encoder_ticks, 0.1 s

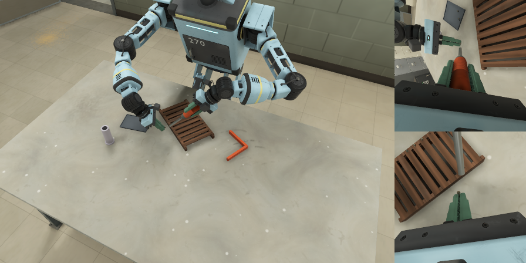R joints 103 15 -98 58 121 -67 92, 565 -23 83, -23 50 -83, 87 49 5, 2. L joints 88 50 -67 114 -99 54 -98, 515 109 205, 30 -64 -70, -29 64 -71, 30. Torso joints 430. Base. Camera 1301 524 1118, -58 -28 -76, -43 90 0
3219,2223,936,2704,3428,1283,3094,2,3052,2619,1284,3344,925,2660,938,30,430,0,0,2048

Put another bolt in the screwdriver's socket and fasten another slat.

3217,2217,938,2697,3437,1286,3146,0,3050,2615,1283,3343,921,2658,940,0,430,0,0,2048
